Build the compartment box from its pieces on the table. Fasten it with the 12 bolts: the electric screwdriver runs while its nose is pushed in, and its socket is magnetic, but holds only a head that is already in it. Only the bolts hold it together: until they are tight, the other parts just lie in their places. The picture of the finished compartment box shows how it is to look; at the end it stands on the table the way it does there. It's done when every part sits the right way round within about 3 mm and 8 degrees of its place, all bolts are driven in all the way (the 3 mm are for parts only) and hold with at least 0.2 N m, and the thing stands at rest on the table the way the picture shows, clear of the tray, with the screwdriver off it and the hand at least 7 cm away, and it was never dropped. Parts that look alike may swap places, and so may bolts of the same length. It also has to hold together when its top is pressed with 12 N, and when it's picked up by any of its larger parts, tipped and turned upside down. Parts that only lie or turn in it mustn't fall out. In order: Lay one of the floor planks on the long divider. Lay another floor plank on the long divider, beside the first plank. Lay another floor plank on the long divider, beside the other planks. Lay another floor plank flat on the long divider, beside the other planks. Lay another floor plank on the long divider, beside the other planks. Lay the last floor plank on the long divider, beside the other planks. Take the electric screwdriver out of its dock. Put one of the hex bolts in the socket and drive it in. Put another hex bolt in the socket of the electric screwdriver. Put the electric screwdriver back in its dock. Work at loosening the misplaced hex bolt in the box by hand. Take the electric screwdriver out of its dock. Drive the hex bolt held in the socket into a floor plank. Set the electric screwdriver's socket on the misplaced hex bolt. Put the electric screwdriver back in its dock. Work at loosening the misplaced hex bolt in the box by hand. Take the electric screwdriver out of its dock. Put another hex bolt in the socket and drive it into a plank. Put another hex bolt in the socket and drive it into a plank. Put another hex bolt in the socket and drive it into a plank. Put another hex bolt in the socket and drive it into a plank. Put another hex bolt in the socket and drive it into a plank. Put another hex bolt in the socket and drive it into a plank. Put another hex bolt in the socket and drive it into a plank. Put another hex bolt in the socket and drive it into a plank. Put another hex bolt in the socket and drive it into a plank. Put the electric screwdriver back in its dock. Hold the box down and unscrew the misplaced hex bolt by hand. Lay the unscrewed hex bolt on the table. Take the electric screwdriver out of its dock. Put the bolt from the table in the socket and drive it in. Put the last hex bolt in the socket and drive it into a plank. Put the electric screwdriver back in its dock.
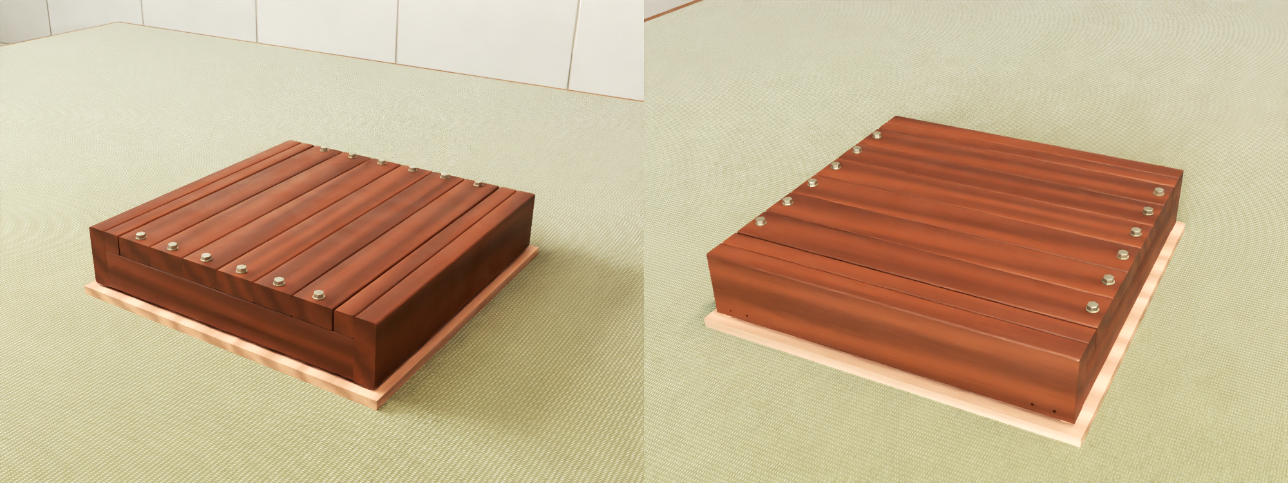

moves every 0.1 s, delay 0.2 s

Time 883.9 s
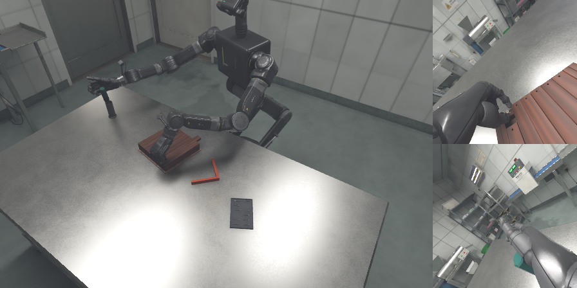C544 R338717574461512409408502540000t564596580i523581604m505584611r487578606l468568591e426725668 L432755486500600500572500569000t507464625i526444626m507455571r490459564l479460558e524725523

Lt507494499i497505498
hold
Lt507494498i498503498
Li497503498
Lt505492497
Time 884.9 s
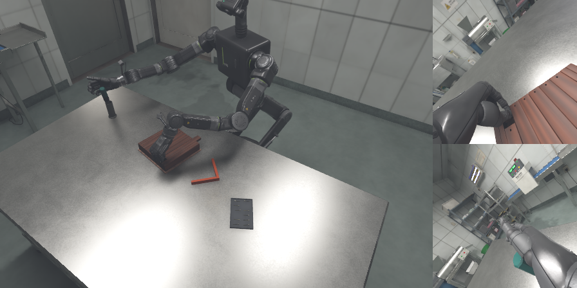C544 R337717574460512409408502540000t564596580i523581604m505584611r487578606l468568591e426725668 L431755487500600500572500569000t518460625i518450624m507455571r490459564l479460558e524725524

Lt499508500i499491501
Lt498508501i499492501
Lt495504500i503496500
Lt491500500i507500500
Lt490496500i509504500
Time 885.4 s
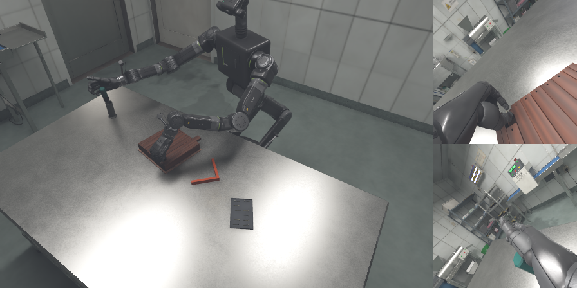C544 R338717574461512409408502540000t564596580i523581604m505584611r487578606l468568591e426725668 L432755486500600500572500569002t517465625i516443625m507455571r490459564l479460558e524725523

Lt493495500i506505500
Lt499494500i501506500
Lt504492499i496509498
Lt506491499i495511497
Lt507494499i496506498
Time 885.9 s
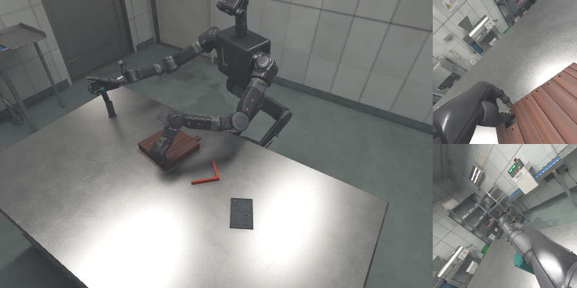C544 R338717574461512409408502540000t564596580i523581604m505584611r487578606l468568591e426725668 L432755486500600500572500569000t507463625i526444626m507455571r490459564l479460558e524725523

hold
Lt507494498
Li499503498
Lt505492497i498503498
Lt504492497
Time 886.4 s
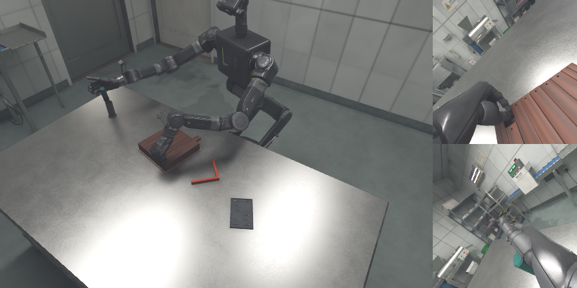C544 R338717574460512409408502540000t564596580i523581604m505584611r487578606l468568591e426725668 L432755487500600500572500569000t512462626i521450625m507455571r490459564l479460558e524725524

Li498503498
Lt501494498
hold
Lt499504501i499495502
Lt499507500i498492502
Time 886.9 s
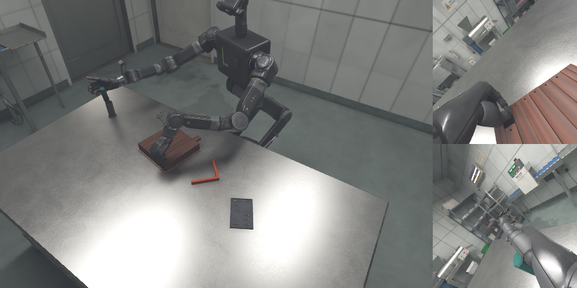C544 R337717574460512409408502540000t564596580i523581604m505584611r487578606l468568591e426725668 L431755487500600500572500569000t518460625i517450623m507455571r490459564l479460558e524725524

Lt500507500i499492501
Lt497504500i501496500
Lt493501500i506499500
Lt490497500i509502500
Lt491495500i508504500
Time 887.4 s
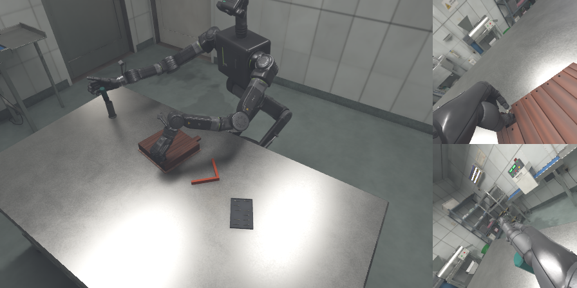C544 R338717574461512409408502540000t564596580i523581604m505584611r487578606l468568591e426725668 L432755486500600500572500569004t516467625i517442625m507455571r490459564l479460558e524725523

Lt496494500i503505500
Lt503493500i498508499
Lt506491499i495511498
Lt507494499i495509497
Lt507495499
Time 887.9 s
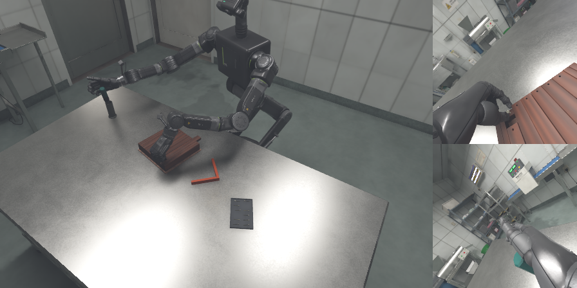C544 R338717574461512409408502540000t564596580i523581604m505584611r487578606l468568591e426725668 L432755486500600500572500569000t508461626i524447626m507455571r490459564l479460558e524725523

Li498503498
Lt506493498
Lt505492497i498503498
L501498499t504492497
Lt503492497i498504498
